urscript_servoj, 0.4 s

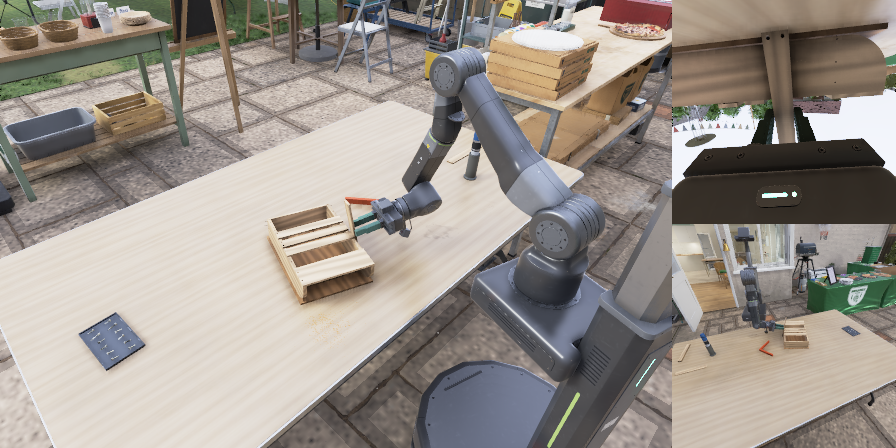R joints -11 62 96 101 74 22, 456 307 860, 8 98 -18, -100 8 0, 28. Torso joints 454. Base. Camera -418 810 1645, 71 -36 -61, -45 -89 0
servoj([-0.1972, 1.0867, 1.6705, 1.7601, 1.2993, 0.3822])
rq_move(190)
set_torso([0.454])
set_base([0.000, 0.000, 0.0000])

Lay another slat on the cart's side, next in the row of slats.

servoj([-0.1935, 1.0796, 1.6746, 1.7553, 1.2996, 0.3865])
rq_move(255)
